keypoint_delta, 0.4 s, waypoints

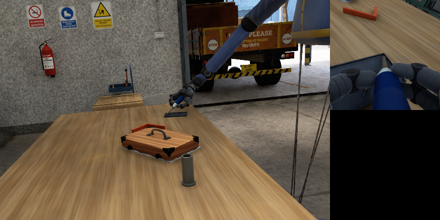R 32 407 1860, -66 47 -59, -74 -22 64, 19, tips 0 -22 157, 15 18 159, -15 22 160. Base. Camera 1222, -2 23 97, 100 8 0

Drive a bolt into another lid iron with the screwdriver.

R499500498489498510510505491t500514492i500491496m500484492
